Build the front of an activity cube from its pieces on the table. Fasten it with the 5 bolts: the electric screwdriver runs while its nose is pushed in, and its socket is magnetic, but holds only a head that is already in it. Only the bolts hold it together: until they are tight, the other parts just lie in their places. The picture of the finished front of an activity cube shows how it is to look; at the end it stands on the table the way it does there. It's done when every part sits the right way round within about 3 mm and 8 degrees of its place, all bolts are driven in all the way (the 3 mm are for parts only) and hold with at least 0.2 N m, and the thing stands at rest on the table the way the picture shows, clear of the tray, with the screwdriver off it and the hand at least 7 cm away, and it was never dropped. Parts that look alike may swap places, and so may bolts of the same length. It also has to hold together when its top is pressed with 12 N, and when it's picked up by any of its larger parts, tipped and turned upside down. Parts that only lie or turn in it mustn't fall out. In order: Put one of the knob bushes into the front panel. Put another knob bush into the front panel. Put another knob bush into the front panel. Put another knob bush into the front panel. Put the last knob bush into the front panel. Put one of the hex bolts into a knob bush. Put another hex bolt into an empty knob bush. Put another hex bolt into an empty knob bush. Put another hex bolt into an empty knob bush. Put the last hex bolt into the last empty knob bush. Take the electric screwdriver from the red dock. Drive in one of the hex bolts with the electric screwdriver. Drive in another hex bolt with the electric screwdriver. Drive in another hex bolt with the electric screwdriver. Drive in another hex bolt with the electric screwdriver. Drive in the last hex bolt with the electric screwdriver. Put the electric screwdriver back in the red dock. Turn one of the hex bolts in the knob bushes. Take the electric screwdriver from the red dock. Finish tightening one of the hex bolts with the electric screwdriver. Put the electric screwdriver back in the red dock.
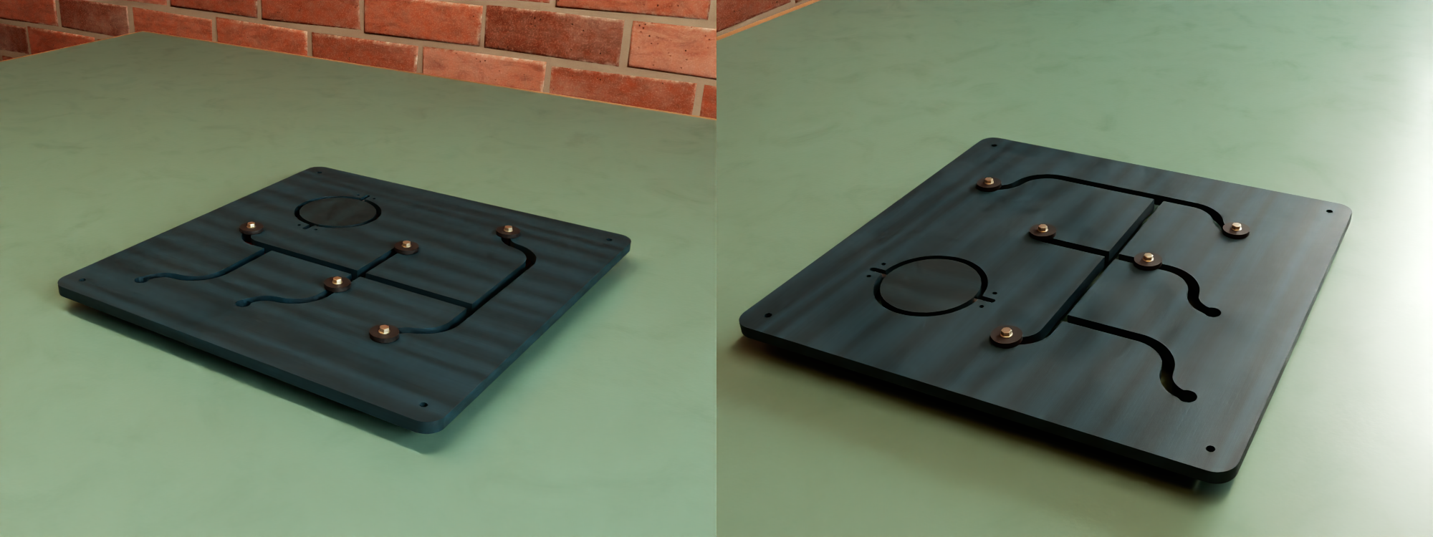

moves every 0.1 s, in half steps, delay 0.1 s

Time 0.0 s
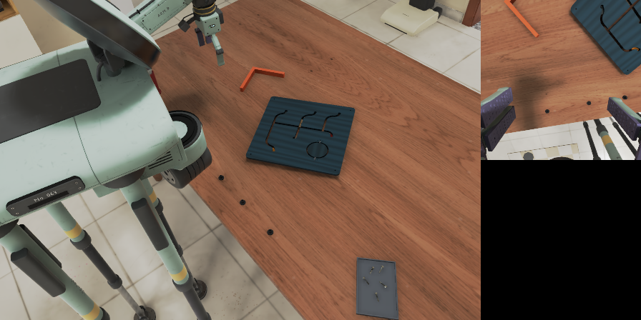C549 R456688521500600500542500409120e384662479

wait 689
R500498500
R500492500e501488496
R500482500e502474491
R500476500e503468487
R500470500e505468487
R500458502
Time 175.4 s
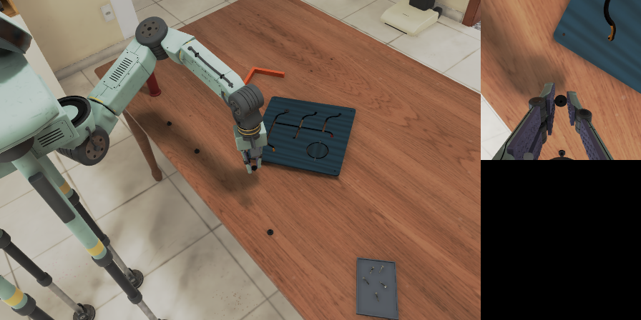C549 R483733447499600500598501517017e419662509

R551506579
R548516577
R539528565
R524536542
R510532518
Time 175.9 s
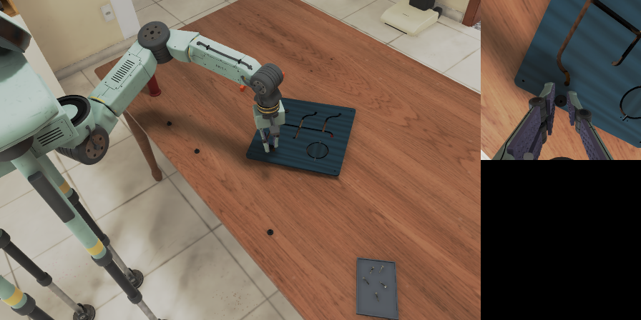C549 R496736467499600500598501517017e418667511

R504518507
hold
hold
hold
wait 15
R498502500498500502500
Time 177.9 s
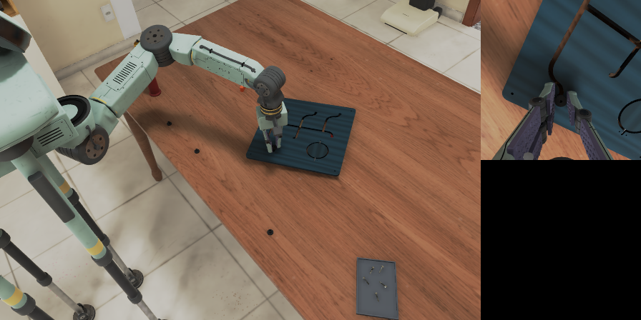C549 R498740470499600500598501517017e419670512

R498504500
R498504500
R500504500
R500504500
R500504500
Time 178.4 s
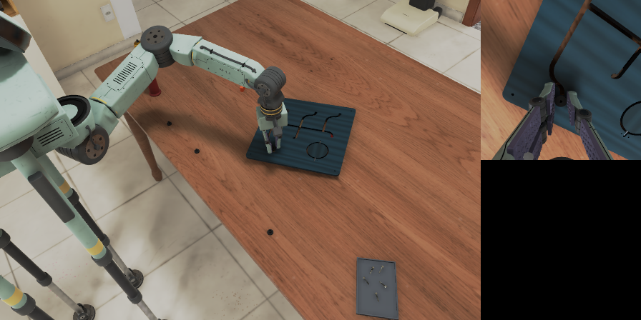C549 R497741470498600500598502517017e419671512

hold
R500504500
hold
R500504500
R500504500
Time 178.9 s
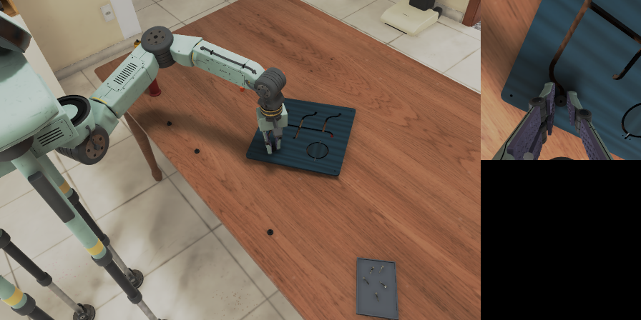C549 R497742470498600500598502517017e419671512

hold
R500504500
hold
R500504500
hold
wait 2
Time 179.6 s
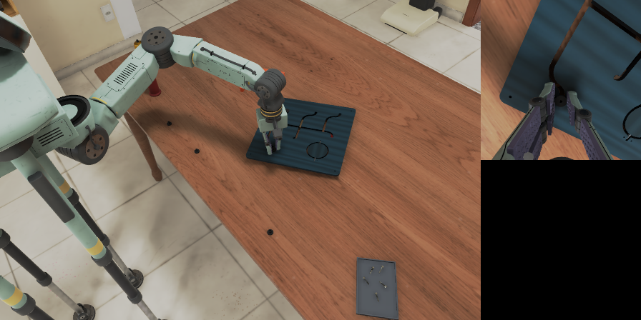C549 R497743470499600500598502517017e419672512

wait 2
Re507656513
hold
R499504504
hold
R500504500
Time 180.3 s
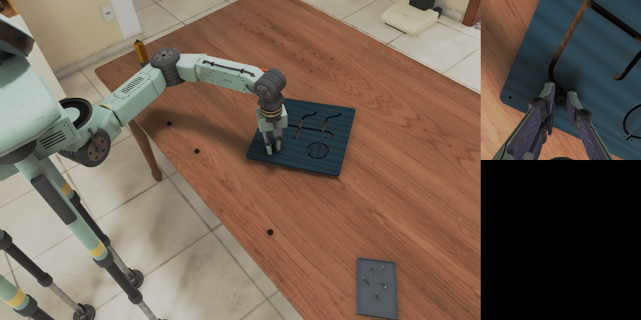C549 R497743470499600499599501517017e420691514

hold
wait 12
R500504500498500500515
R500504500498500500509
hold
hold
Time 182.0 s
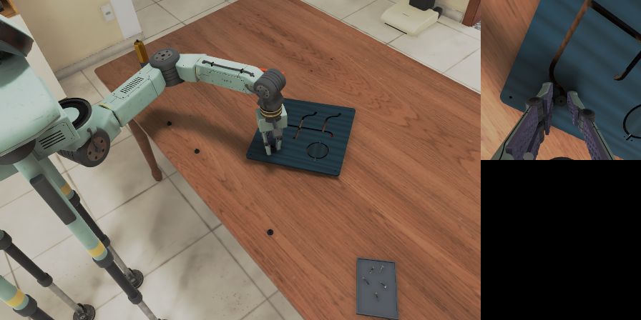C549 R497743470499600499598501517026e420691514

hold
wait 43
R500502500
R500496500
R500486500
R500476500
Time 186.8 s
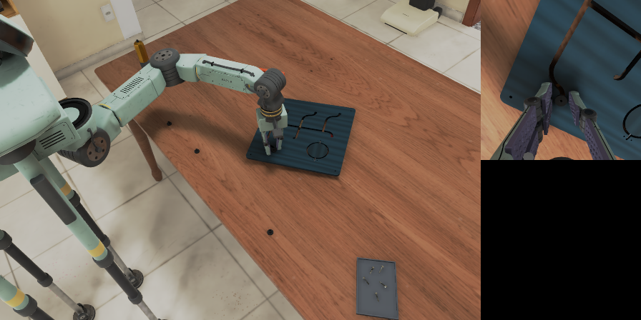C549 R497742470499600499598502517026e420691514

R500470498
R500460498
R502450500
R500452502
R500462500e503474495
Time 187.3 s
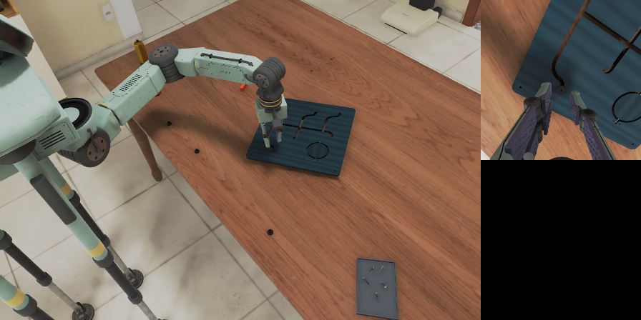C549 R497732470499600499598501517026e420687513

R500482500
R502494500
hold
hold
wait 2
B500498500
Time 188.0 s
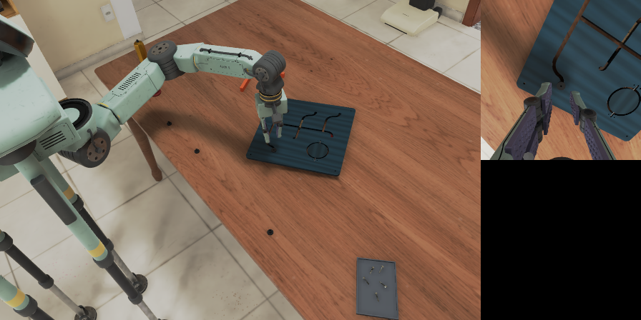C549 R498728470499600499598502517026e420684513

B501493500
B501486500
B502480500
R500500498 B503474500
B503469500
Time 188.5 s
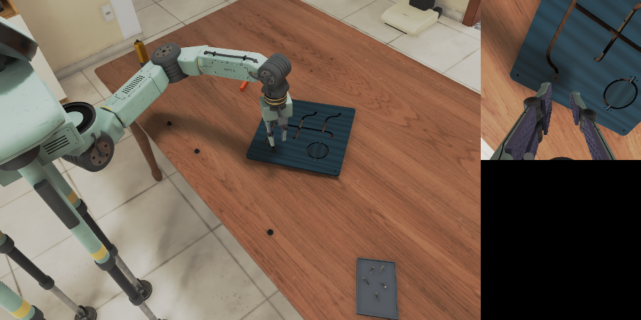C549 R502728465499600499598502517026e424684509

B503465500
B504461500
B504460500
B504458500
B504458500
